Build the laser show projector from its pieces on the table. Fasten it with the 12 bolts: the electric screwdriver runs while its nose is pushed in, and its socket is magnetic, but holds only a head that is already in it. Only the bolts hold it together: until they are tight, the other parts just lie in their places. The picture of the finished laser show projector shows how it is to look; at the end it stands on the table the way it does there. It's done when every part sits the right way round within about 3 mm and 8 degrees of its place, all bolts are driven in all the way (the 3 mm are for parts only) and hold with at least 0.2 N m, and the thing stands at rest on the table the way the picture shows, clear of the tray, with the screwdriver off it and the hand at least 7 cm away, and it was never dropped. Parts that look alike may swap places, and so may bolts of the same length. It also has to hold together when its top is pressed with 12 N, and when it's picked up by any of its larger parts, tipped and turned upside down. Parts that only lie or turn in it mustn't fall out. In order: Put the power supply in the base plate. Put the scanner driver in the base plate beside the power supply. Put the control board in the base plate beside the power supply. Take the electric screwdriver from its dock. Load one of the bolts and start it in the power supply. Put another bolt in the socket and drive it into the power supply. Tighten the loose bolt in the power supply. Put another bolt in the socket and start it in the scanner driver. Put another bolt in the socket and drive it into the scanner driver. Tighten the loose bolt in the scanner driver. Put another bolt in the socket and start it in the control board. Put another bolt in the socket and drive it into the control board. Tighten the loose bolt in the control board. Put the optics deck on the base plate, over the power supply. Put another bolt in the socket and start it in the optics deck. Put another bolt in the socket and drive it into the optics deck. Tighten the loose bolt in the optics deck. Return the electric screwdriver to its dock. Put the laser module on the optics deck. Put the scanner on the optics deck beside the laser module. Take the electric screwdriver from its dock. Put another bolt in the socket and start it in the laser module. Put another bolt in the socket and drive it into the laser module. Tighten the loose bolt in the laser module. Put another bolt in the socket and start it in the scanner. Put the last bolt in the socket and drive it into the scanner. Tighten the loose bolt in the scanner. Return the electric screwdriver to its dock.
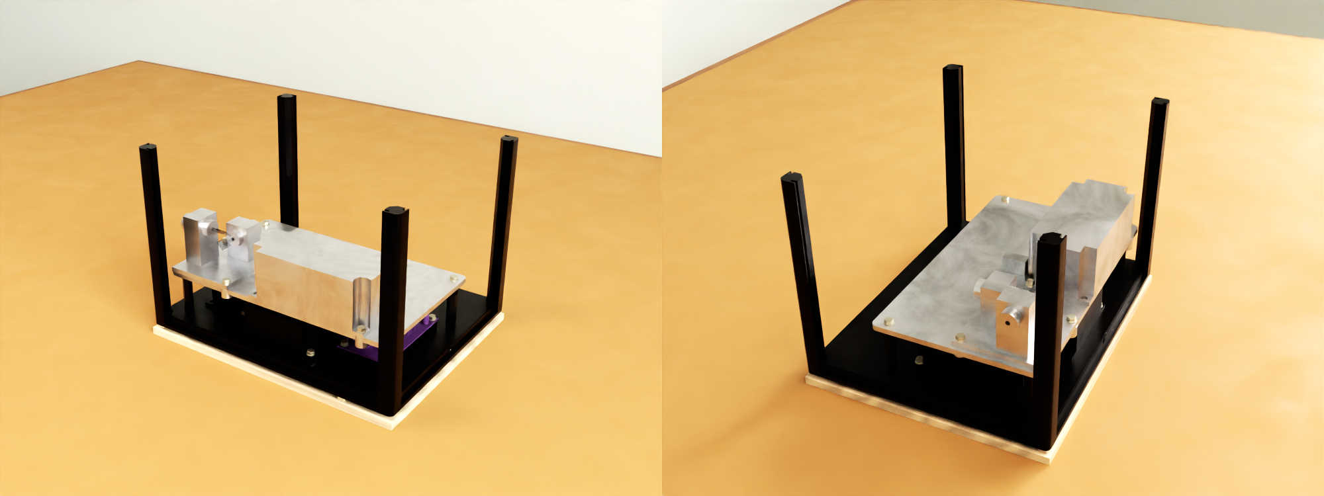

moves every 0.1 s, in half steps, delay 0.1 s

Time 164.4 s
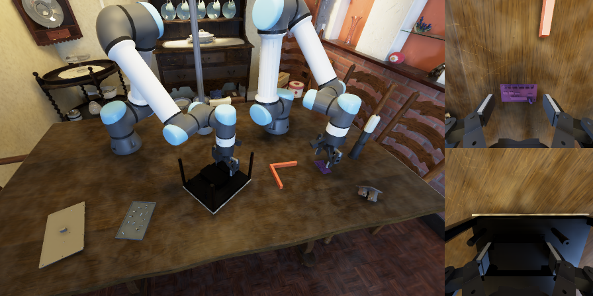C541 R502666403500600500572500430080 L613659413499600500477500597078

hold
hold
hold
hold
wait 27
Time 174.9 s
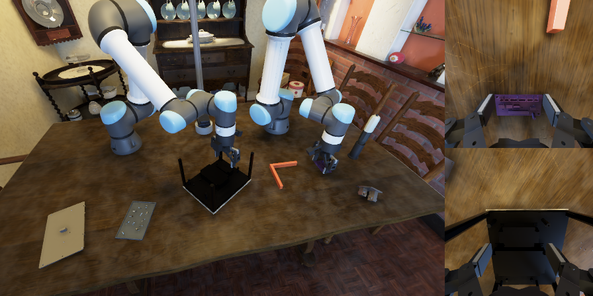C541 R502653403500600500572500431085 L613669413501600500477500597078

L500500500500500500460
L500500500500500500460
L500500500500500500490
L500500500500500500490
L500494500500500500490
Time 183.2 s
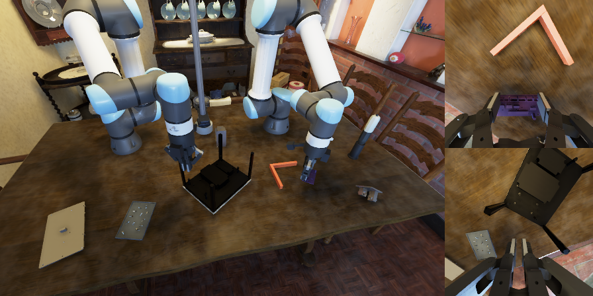C541 R466624362500600500598500480009 L580650384502600501553498585061

R430506421499474502500 L436496471500536503500
R433514423500474500500 L431498478499536502500
R438532430500474500500 L428498481500536500500
R445550438499474502500 L430500482502536501500
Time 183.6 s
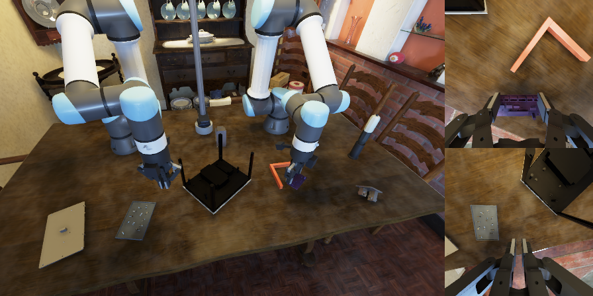C541 R451627346501600501600499501009 L565649378502600501574498567061

R448566443499474502500 L431500483500536503500
R448574443499474502500 L430500485500536503500
R451578446499474502500 L431500483500536500500
R451578446499474502500 L430500482500536500500
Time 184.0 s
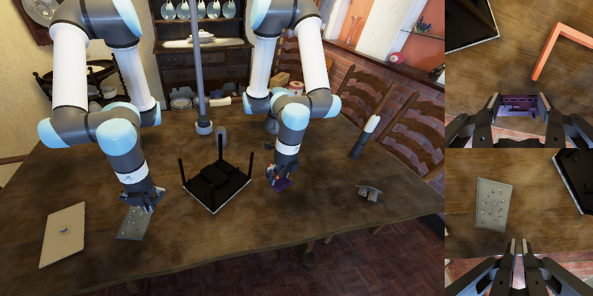C541 R440642333500600501598500521009 L549649375501600501590498544061

R455574448497476500500 L430498482499536502500
R458568453497478500500 L429500484500538503500
R472548467500484500500 L430500485502536501500
R483530479500490500500 L430500485500536500500
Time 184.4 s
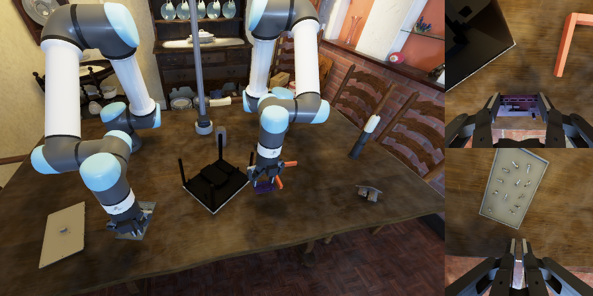C541 R431656324500600501593499536009 L534649371501600502598498518061

R492512491 L429498492499536502500
L431498503500536503500
L429496512500536503500
L431496516500536500500
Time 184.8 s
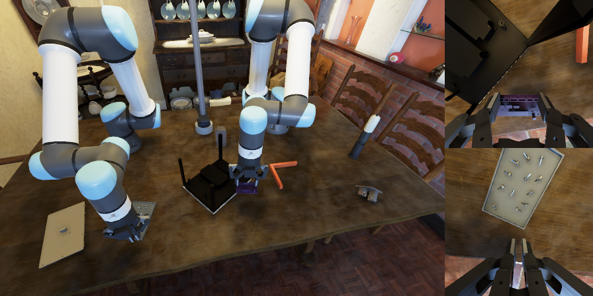C541 R430658322500600501593500538009 L518648371501600501600499490061

L432496517500536500500
L430496520502536501500
L430496520502536501500
L430496520502536501500
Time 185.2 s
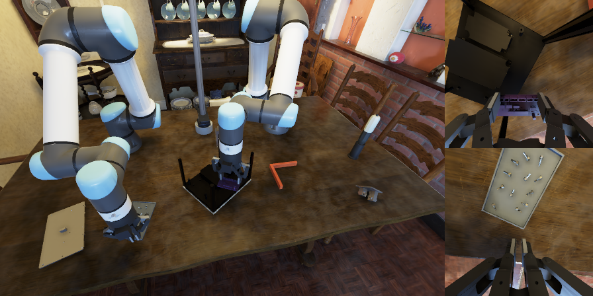C541 R430657323500600501593500538009 L503647375502600501593499464061

R500502500 L428496519500536503500
L432494517499536502500
L434500519500534500500
L443510516502530501500
